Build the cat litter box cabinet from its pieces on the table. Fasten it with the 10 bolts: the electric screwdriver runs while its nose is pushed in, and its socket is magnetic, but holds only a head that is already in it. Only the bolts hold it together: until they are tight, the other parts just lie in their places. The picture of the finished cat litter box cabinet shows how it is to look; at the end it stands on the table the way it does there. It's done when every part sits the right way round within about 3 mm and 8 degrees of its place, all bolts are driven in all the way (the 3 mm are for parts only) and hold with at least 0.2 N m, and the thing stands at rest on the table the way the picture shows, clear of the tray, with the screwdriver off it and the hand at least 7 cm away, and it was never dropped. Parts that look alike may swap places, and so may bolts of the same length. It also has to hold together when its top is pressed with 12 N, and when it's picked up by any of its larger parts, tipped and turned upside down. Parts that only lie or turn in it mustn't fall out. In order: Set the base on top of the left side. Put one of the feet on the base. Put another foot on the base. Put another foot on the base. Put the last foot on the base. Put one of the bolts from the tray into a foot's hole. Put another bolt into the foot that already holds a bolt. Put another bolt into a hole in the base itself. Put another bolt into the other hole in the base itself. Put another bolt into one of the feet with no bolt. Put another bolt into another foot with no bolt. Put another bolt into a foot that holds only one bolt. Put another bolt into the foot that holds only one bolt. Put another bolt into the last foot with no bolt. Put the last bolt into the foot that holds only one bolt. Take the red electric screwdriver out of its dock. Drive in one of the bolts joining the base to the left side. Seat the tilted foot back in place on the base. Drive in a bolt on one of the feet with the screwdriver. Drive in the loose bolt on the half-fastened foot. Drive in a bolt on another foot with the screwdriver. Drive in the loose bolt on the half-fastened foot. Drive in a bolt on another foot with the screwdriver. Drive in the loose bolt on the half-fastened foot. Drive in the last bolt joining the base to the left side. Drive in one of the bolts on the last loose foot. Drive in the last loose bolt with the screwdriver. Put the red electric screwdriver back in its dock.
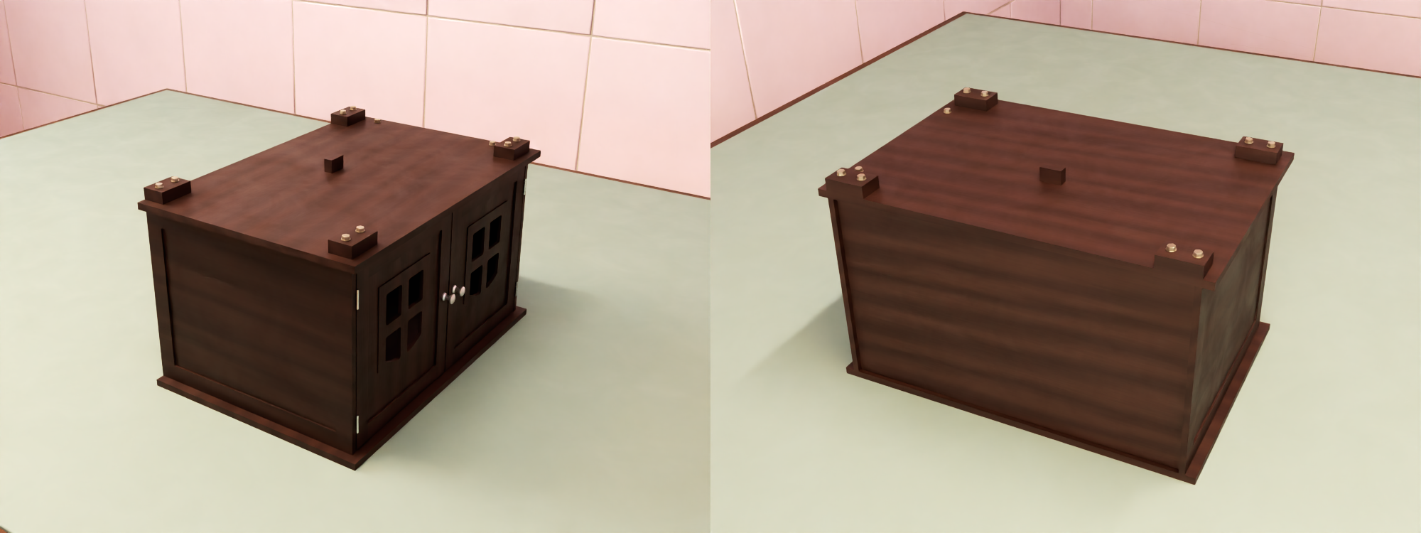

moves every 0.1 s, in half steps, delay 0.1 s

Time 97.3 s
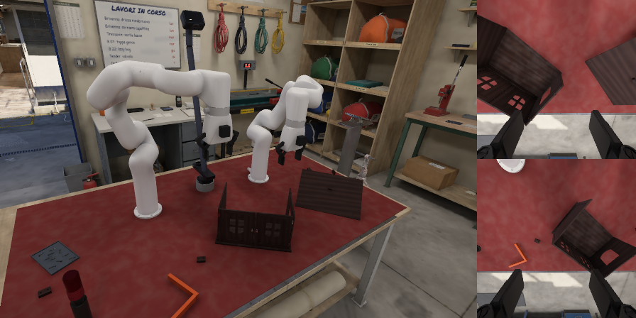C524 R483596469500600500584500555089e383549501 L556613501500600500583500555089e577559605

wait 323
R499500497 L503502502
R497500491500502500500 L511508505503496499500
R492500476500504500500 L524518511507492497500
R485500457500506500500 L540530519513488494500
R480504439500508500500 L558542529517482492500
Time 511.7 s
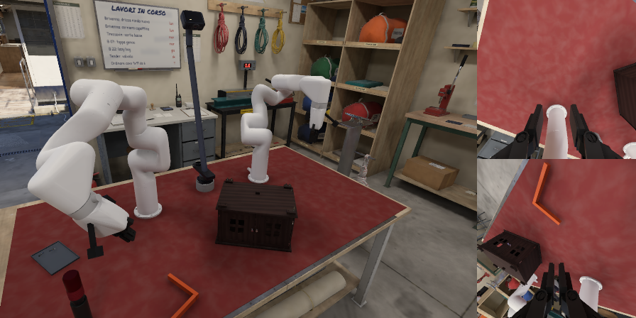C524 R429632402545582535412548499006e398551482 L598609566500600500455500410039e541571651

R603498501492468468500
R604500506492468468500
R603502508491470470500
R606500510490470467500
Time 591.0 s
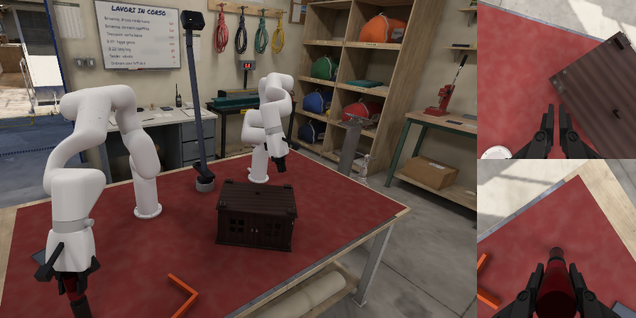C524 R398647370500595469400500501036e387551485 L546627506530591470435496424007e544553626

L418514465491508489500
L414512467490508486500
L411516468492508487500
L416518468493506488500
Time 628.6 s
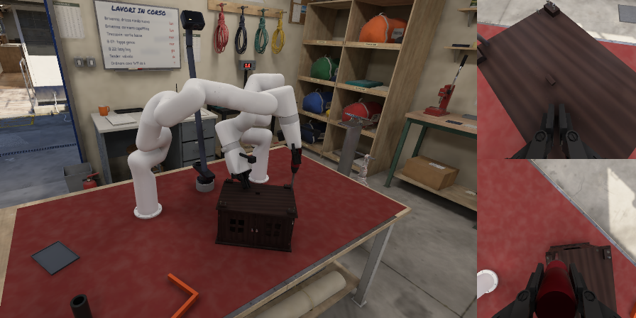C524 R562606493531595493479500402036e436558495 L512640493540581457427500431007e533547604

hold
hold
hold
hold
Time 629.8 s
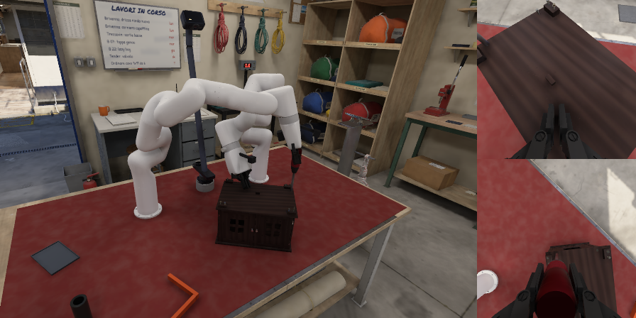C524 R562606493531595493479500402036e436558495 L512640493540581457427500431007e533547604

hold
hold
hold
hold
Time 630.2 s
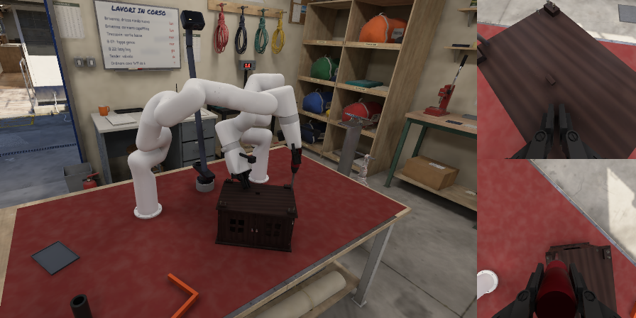C524 R562606493531595493479500402036e436558495 L512640493540581457427500431007e533547604

hold
hold
hold
hold
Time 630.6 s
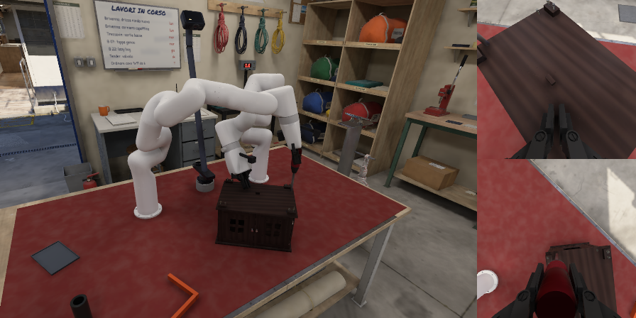C524 R562606493531595493479500402036e436558495 L512640493540581457427500431007e533547604

hold
hold
hold
hold
hold
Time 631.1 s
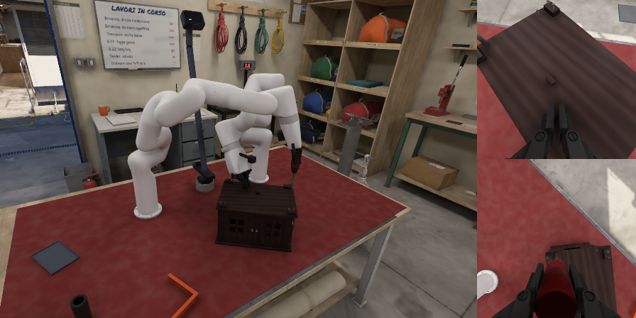C524 R562606493531595493479500402036e436558495 L512640493540581457427500431007e533547604

hold
hold
hold
hold
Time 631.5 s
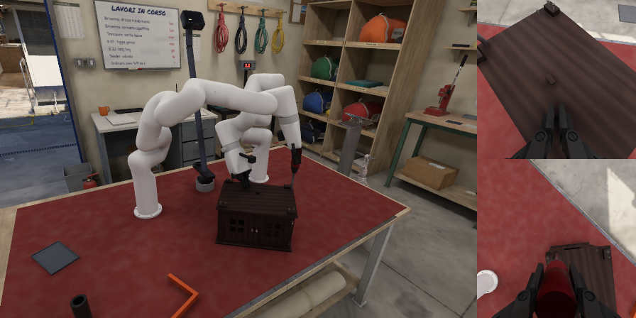C524 R562606493531595493479500402036e436558495 L512640493540581457427500431007e533547604

hold
hold
hold
hold
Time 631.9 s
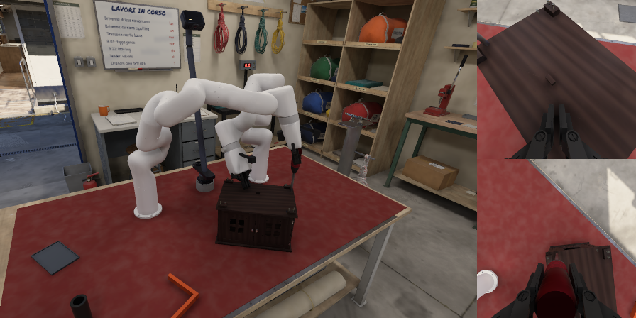C524 R562606493531595493479500402036e436558495 L512640493540581457427500431007e533547604

hold
hold
hold
hold
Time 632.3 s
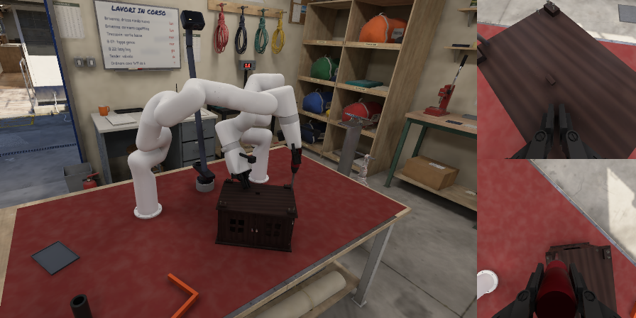C524 R562606493531595493479500402036e436558495 L512640493540581457427500431007e533547604

hold
hold
R498514499
R498502499
R498488499
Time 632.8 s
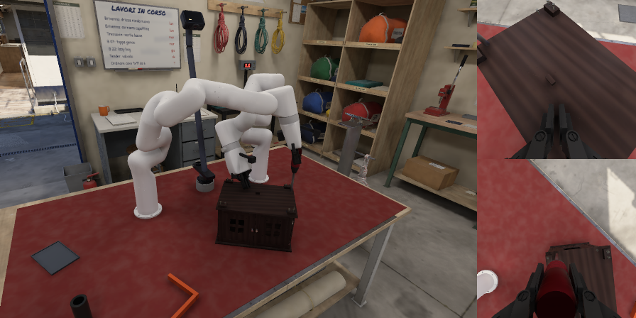C524 R562605493532595493479500402036e436558495 L512640493540581457427500431007e533547604

R497474501
R497458501
R498456511
R495472523
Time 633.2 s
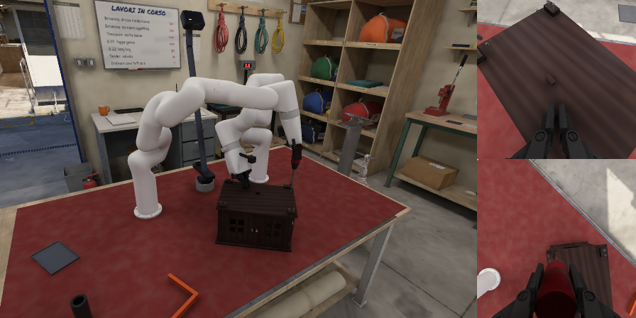C524 R561599493531595494479500402036e437559495 L512640493540581457427500431007e533547604

R491488532
R488490536
R491496525
hold
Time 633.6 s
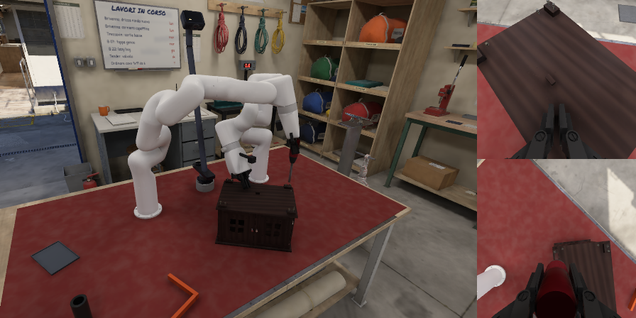C524 R559598500531595494479500402036e436557497 L512640493540581457427500431007e533547604

hold
hold
R500498500
hold
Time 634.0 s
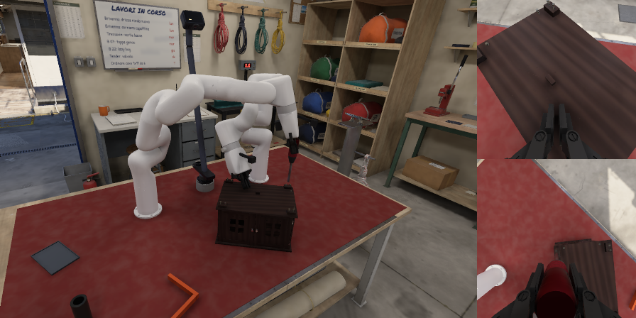C524 R559598500531595494479500402036e435557497 L512640493540581457427500431007e533547604

hold
hold
hold
hold
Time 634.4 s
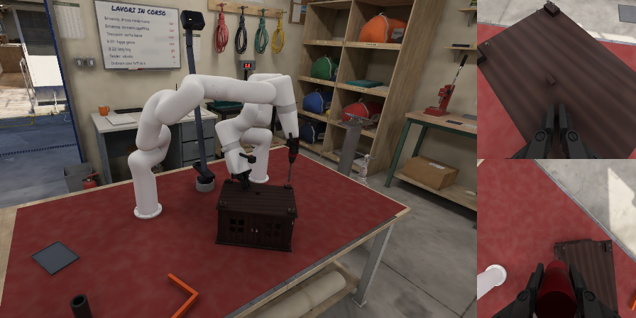C524 R559598500531595494479500402036e435557497 L512640493540581457427500431007e533547604

hold
hold
hold
hold
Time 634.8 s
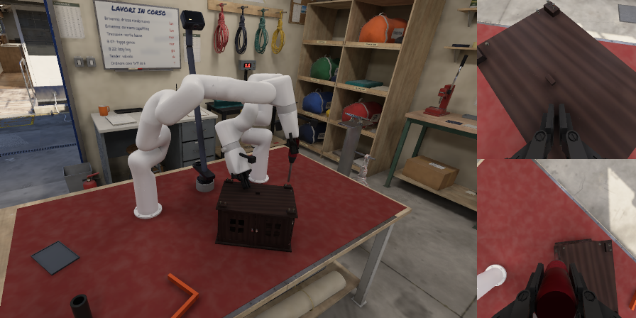C524 R559598500531595494479500402036e435557497 L512640493540581457427500431007e533547604

hold
hold
hold
hold
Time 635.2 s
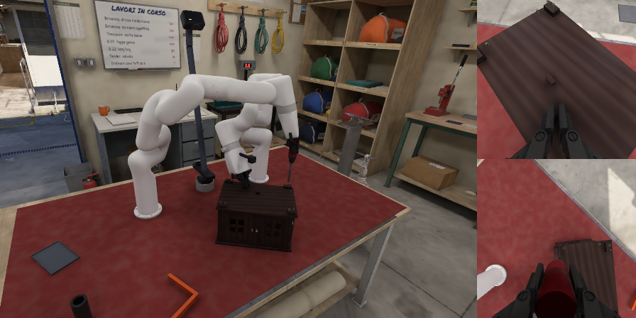C524 R559598500531595494479500402036e435557497 L512640493540581457427500431007e533547604

hold
hold
hold
hold
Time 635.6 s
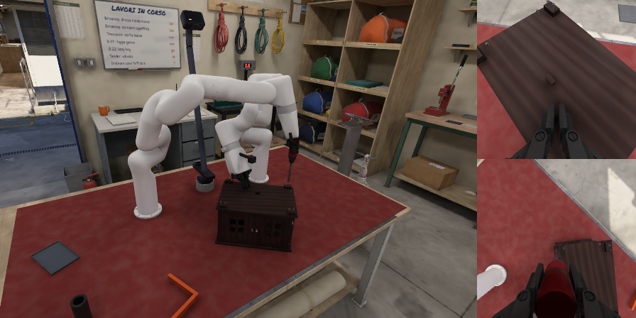C524 R559598500531595494479500402036e435557497 L512640493540581457427500431007e533547604

hold
hold
hold
hold
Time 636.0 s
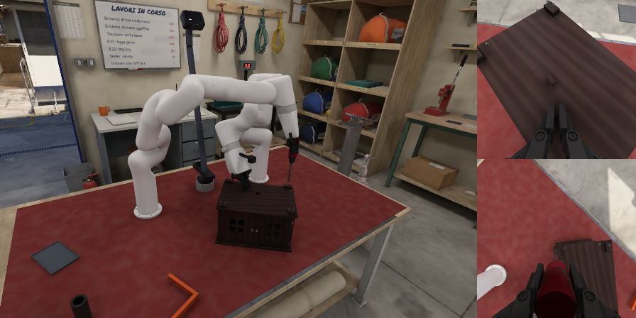C524 R559598500531595494479500402036e435557497 L512640493540581457427500431007e533547604

hold
hold
hold
hold
hold
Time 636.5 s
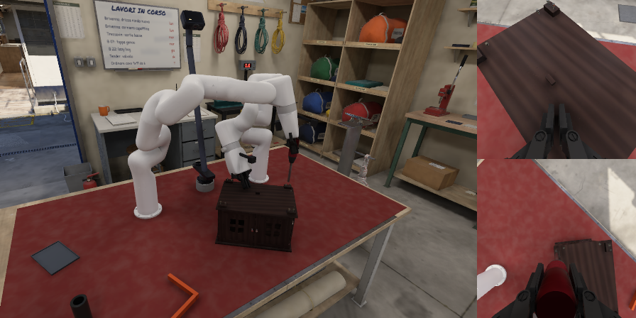C524 R559598500531595494479500402036e435557497 L512640493540581457427500431007e533547604

hold
hold
hold
hold
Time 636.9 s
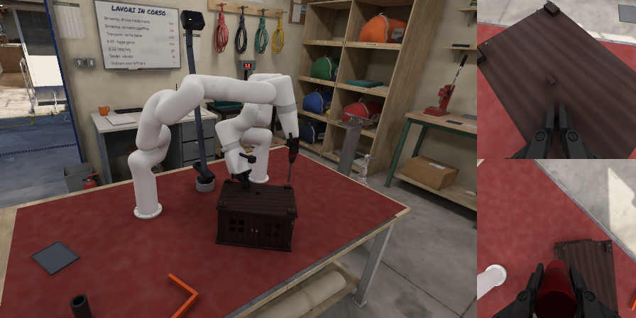C524 R559598500531595494479500402036e435557497 L512640493540581457427500431007e533547604

R502500501
R506502502
R509506501
R510508499
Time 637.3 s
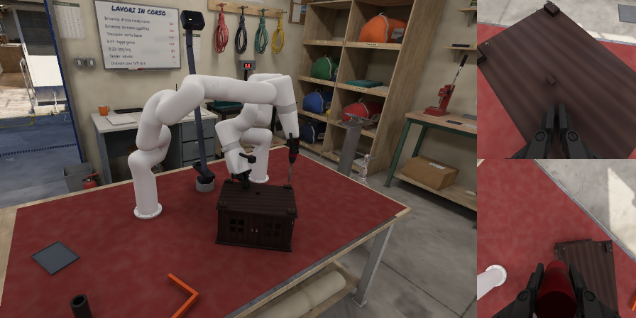C524 R560598500531595494479500402036e437558497 L512640493540581457427500431007e533547604

R510506499
R507506500
R503504499
R499502497
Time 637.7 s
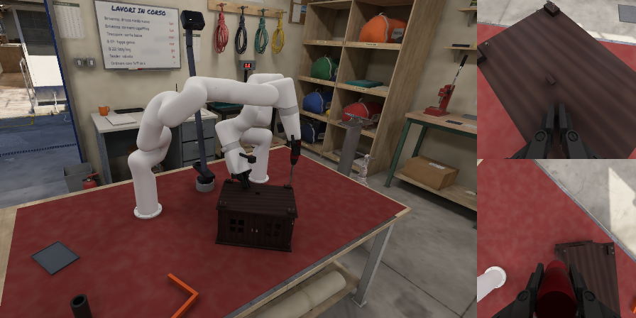C524 R562600500531595494479500402036e438559497 L512640493540581457427500431007e533547604

hold
R498498499
hold
hold
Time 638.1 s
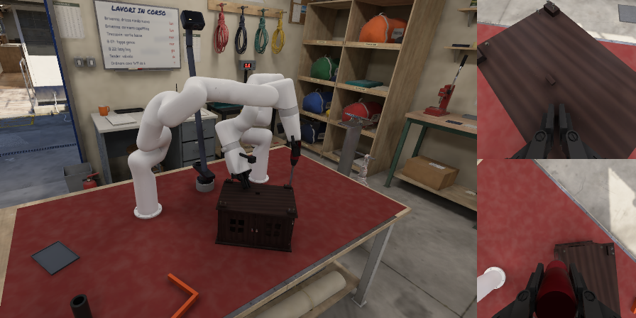C524 R562600500531595494479500402036e437559497 L512640493540581457427500431007e533547604

hold
hold
hold
hold
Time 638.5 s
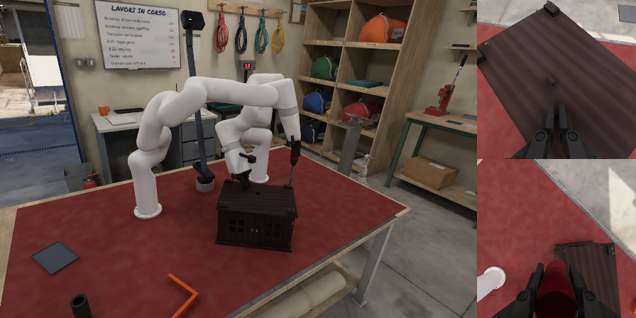C524 R562600500531595494479500402036e438559497 L512640493540581457427500431007e533547604

hold
hold
hold
hold
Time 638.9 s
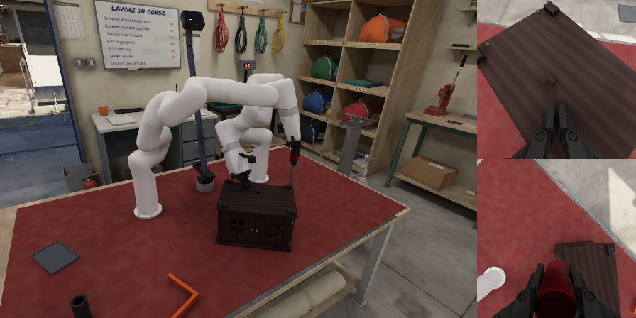C524 R562600500531595494479500402036e438559497 L512640493540581457427500431007e533547604

hold
hold
hold
hold
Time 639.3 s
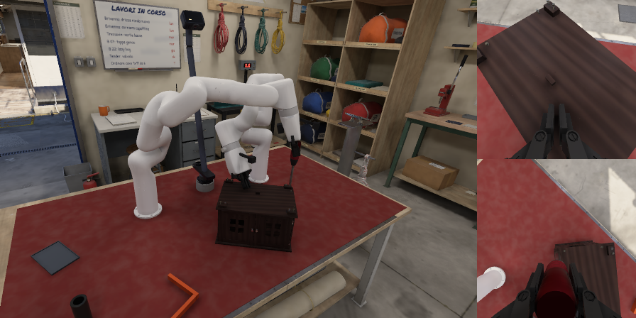C524 R562600500531595494479500402036e438559497 L512640493540581457427500431007e533547604

hold
hold
hold
hold
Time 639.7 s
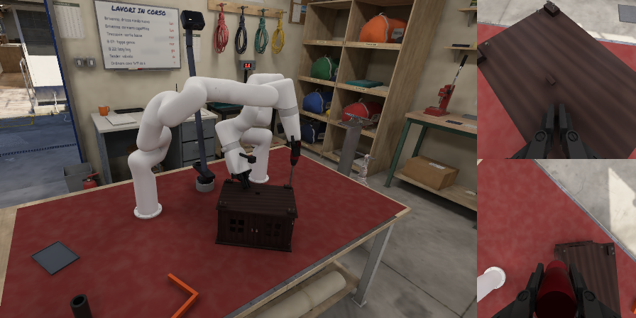C524 R562600500531595494479500402036e438559497 L512640493540581457427500431007e533547604

hold
hold
hold
hold
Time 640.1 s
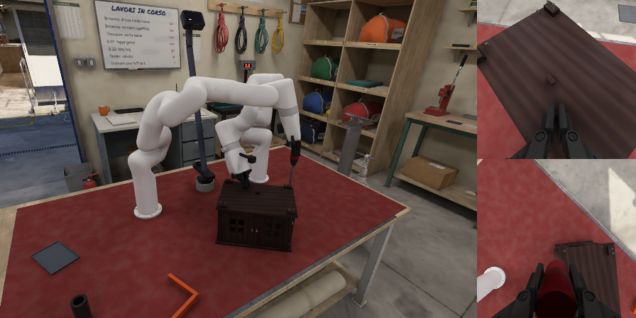C524 R562600500531595494479500402036e438559497 L512640493540581457427500431007e533547604

hold
R500502500
R500510500
R498518499
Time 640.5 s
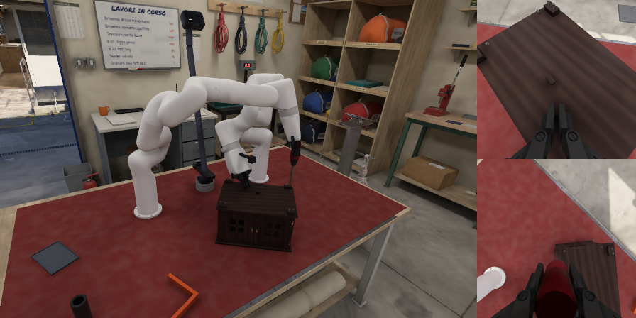C524 R562600500531595494479500402036e437559497 L512640493540581457427500431007e533547604

R499522497 L503510499
R499522497
R497522498
R495522497
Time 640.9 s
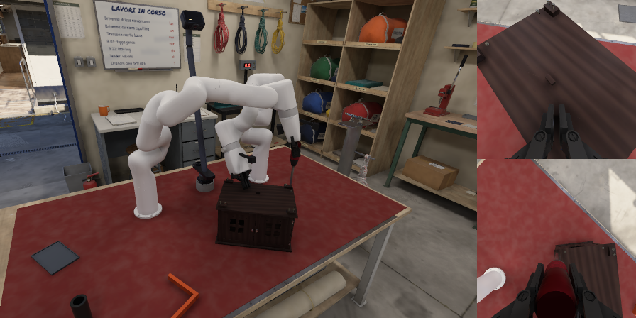C524 R562601500533594494479502402036e436558497 L512640493540581457427500431007e533547604

hold
hold
hold
hold
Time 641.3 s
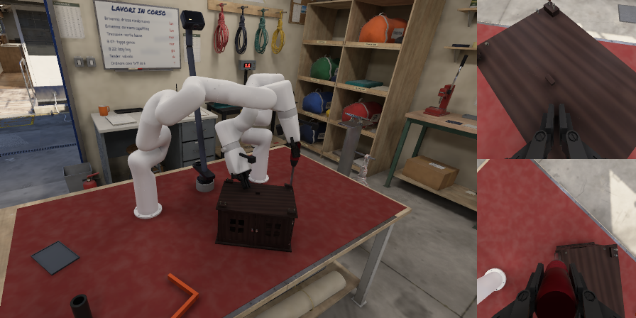C524 R562602500533594494479502402036e436557497 L512640493540581457427500431007e533547604

hold
R496520495
hold
hold
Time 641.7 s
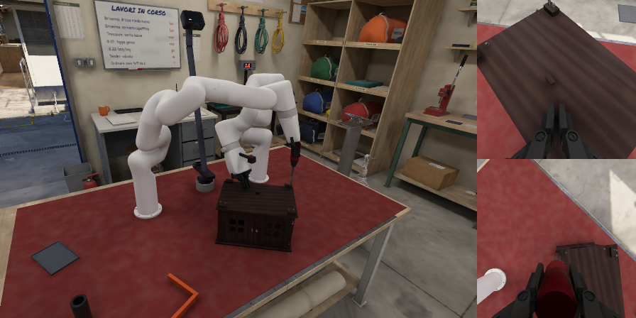C524 R562602500533594494479502402036e436558497 L512640493540581457427500431007e533547604

hold
hold
hold
hold
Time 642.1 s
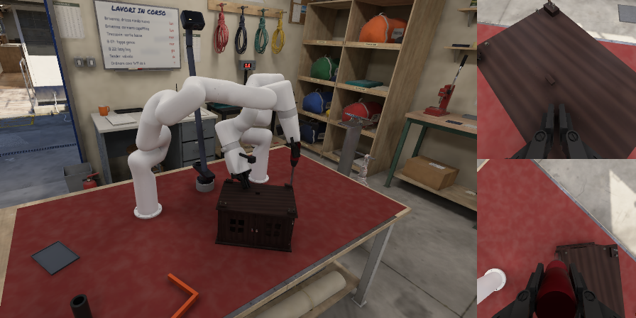C524 R562602500533594494479502402036e436558497 L512640493540581457427500431007e533547604

hold
hold
hold
R496520492
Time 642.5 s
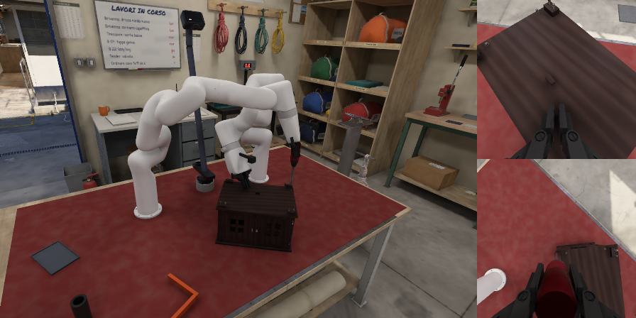C524 R562602500533594494479502402036e436557497 L512640493540581457427500431007e533547604

hold
hold
hold
hold
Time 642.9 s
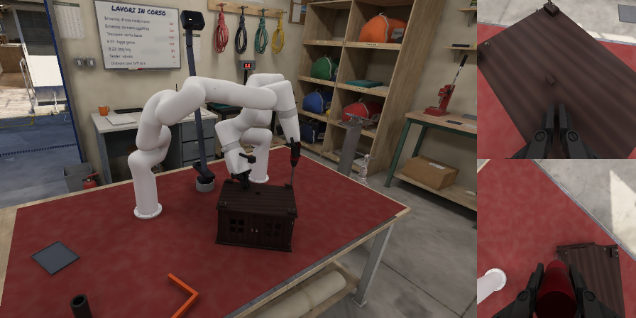C524 R562602500533594495479502402036e436557497 L512640493540581457427500431007e533547604

hold
hold
hold
R494520494
